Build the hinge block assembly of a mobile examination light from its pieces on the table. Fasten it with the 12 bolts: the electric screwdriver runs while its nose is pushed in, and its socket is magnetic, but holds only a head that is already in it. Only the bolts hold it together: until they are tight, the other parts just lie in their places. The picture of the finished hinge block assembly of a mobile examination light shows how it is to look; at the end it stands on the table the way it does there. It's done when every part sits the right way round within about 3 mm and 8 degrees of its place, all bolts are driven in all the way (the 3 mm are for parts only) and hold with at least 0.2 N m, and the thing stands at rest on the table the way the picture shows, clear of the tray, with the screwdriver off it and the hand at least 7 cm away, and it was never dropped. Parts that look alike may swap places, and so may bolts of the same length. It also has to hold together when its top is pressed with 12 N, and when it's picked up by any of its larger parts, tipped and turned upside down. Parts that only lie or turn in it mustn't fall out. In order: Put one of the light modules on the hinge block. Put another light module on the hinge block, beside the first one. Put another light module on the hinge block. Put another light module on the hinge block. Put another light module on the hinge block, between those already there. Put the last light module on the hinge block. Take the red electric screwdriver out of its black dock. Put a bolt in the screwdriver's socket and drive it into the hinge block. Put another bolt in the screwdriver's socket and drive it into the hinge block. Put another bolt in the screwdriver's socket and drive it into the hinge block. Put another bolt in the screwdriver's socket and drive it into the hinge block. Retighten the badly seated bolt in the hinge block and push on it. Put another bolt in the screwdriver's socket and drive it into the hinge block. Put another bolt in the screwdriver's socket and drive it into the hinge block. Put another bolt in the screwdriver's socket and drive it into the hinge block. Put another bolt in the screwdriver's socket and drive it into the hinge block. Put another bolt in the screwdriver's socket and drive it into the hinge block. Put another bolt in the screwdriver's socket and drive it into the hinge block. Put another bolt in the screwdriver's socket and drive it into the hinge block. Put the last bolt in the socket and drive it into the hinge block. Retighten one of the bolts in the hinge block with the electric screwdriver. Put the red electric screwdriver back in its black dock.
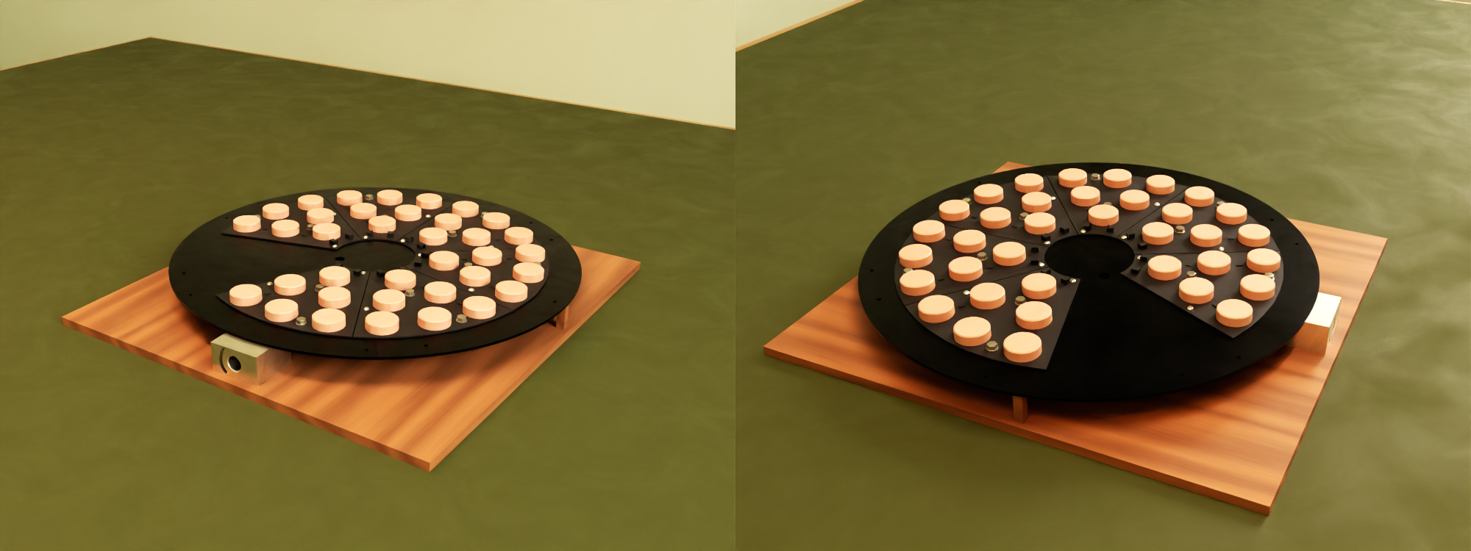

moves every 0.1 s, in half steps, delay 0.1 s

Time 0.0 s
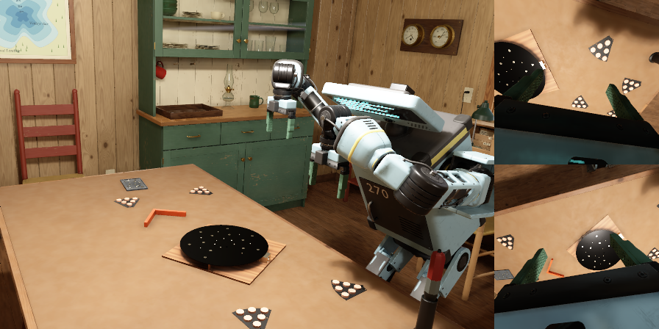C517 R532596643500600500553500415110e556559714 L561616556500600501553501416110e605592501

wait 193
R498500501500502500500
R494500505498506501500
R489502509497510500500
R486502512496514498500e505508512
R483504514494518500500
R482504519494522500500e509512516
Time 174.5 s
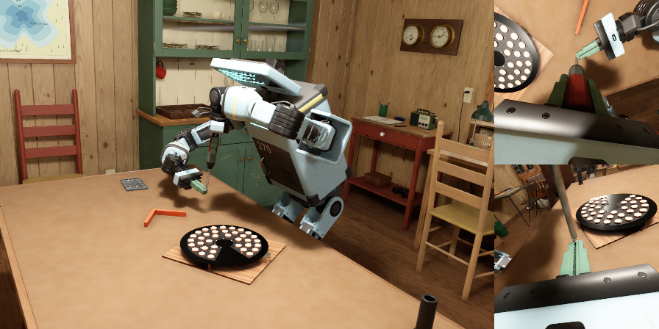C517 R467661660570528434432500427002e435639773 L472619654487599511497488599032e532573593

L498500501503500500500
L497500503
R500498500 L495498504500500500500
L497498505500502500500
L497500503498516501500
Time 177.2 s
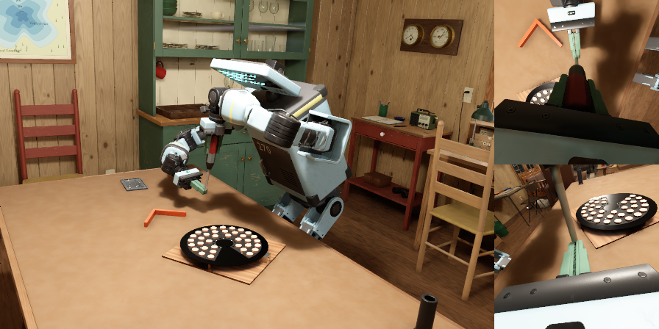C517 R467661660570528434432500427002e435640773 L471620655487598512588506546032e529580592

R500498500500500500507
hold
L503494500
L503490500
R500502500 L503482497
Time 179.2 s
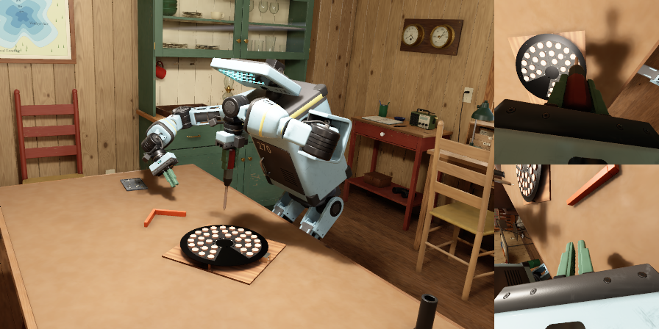C517 R430667692551571452427566520007e428610789 L491623614495600505568500573032e563586578

R431508560549550492500 L545514405495478494500
R431510560547552493500 L543518407495476494500
R429506559546552495500 L538520419496480495500
R429508559544554496500 L533524429496482495500
R429508559540556500500 L523526448497486497500
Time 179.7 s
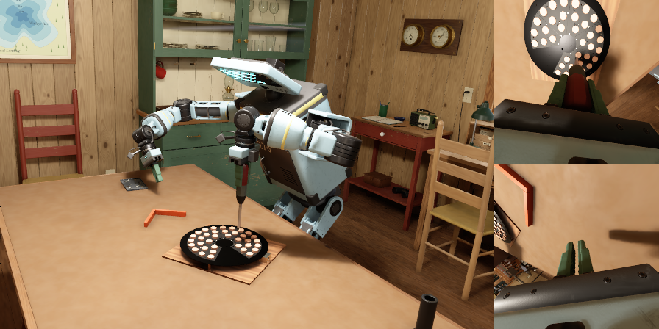C517 R411669708537586466457549576007e429603792 L502629589499600501551499586032e577590576

R428506560538558501500e500474503 L515530468499492498500
R428504560537560502500 L508526485
R429506559534560505500 L503518495
R431508560531560508500 L500508500
R431506560530562511500
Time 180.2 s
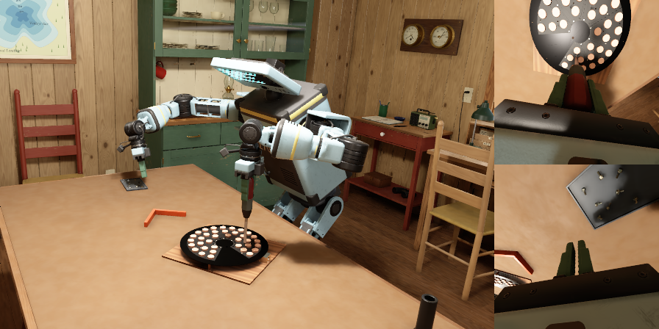C517 R391671725520596481508518598007e429598793 L505636582500600500547500588032e580593576

R432508559528562510500 L498498501
R432510556525562513500
R441518548519554513500
R455528539513542512500
R471536528509528508500e495506488
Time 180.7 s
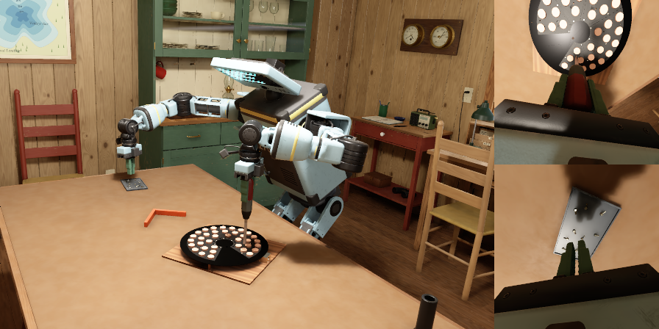C517 R374674740504600497558501581007e428598790 L505636582500600500547500588032e580593576

R485536513505514506500 Le500492500
R494528505503506503500
R498518501
R501516502
hold
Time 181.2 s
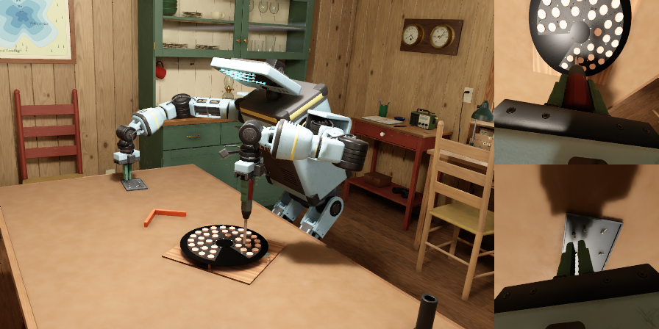C517 R371682743500600500567500575007e427600788 L505636583500600501547499588032e580592576

hold
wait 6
L498500501
L497504500
L497506500500498500500
L497506500
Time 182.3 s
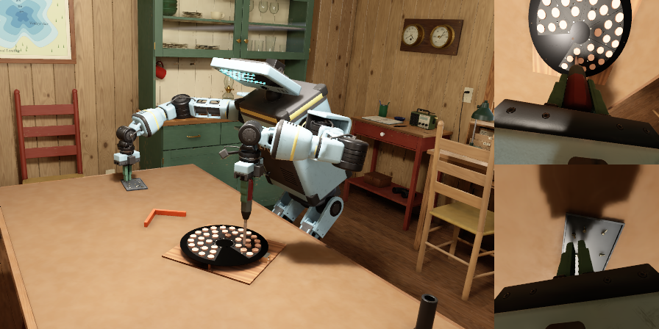C517 R371682743500600500566500575007e427600788 L504637582500600500546500589032e580593576

L499506498
L499506498
L500508500
L501508502
L501506502
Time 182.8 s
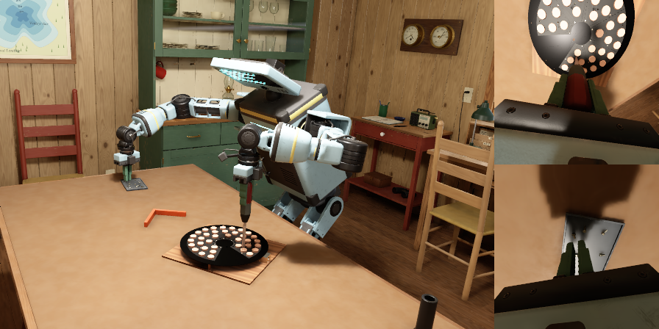C517 R371682743500600500566500575007e427600788 L504640582500600500546500589032e580593576

L500498500
hold
hold
hold
hold
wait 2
